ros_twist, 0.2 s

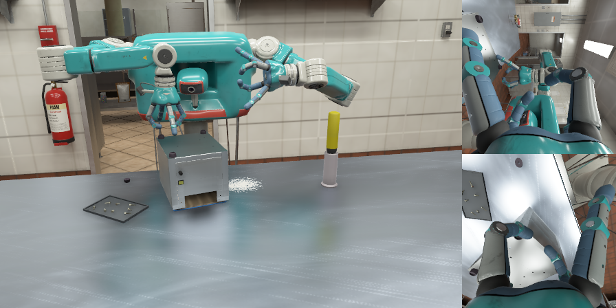R 345 -96 933, 0 -5 -100, -27 96 -4, 28, tips 0 -21 112, 93 0 111, 0 21 111, -95 0 110. L 446 111 1090, 1 -100 0, 71 1 71, 28, tips 0 21 111, 96 0 109, 0 -20 111, -95 0 110. Base. Camera 1452 -34 1229, -94 11 -33, 13 99 -2

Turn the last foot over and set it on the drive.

right_twist: {linear: {x: -0.013, y: -0.203, z: -0.074}, angular: {x: 0.07, y: -0.03, z: -0.72}}
right_gripper: {position: 0.028}
right_thumb: {thumb_x: 0.000, thumb_y: 0.000, thumb_z: 0.000}
right_index: {index_x: -0.005, index_y: 0.000, index_z: 0.004}
right_middle: {middle_x: 0.000, middle_y: 0.000, middle_z: 0.000}
right_ring: {ring_x: 0.000, ring_y: 0.000, ring_z: 0.000}
left_twist: {linear: {x: 0.000, y: 0.000, z: 0.000}, angular: {x: 0.00, y: 0.00, z: 0.00}}
left_gripper: {position: 0.028}
left_thumb: {thumb_x: 0.000, thumb_y: 0.000, thumb_z: 0.000}
left_index: {index_x: 0.000, index_y: 0.000, index_z: 0.000}
left_middle: {middle_x: 0.000, middle_y: 0.000, middle_z: 0.000}
left_ring: {ring_x: 0.000, ring_y: 0.000, ring_z: 0.000}
cmd_vel: {linear: {x: 0.000, y: 0.000}, angular: {z: 0.00}}
